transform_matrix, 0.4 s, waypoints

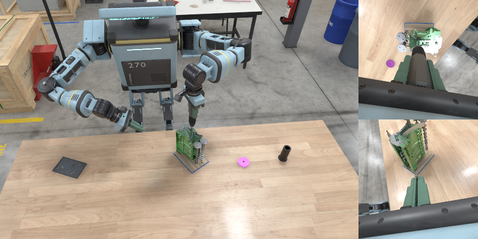R 456 -38 225, 14 80 -58, 98 -18 -1, 2. L 496 206 352, 0 0 -100, -94 -34 0, 31. Base. Camera 1338 77 1191, -69 6 -72, 9 100 0
right matrix: 0.108 0.984 0.139 0.456 0.574 -0.176 0.800 -0.038 0.812 -0.007 -0.584 0.225; gripper: 0.002
left matrix: 0.344 -0.939 -0.003 0.496 -0.939 -0.344 0.003 0.206 -0.003 0.002 -1.000 0.352; gripper: 0.031
base: 0.000 0.000 0.000

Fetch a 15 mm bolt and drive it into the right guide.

right gripper: 0.000
left matrix: 0.344 -0.939 -0.002 0.495 -0.939 -0.344 0.006 0.208 -0.006 -0.001 -1.000 0.354; gripper: 0.000
